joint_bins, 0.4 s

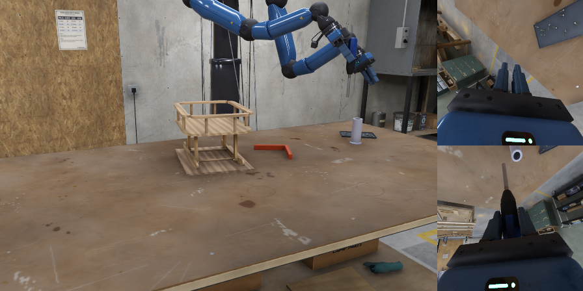R joints -40 58 50 8 -71 -12, 658 300 350, 38 48 -79, -78 62 1, 36. L joints 36 11 113 -1 -86 82, 504 526 243, 47 37 -80, -73 -35 -59, 14. Torso joints 724. Base. Camera 1982 -561 406, -94 23 -26, 24 97 0

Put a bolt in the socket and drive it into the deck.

143 139 122 117 125 144 1 116 147 77 123 105 206 26 128 128 128 128
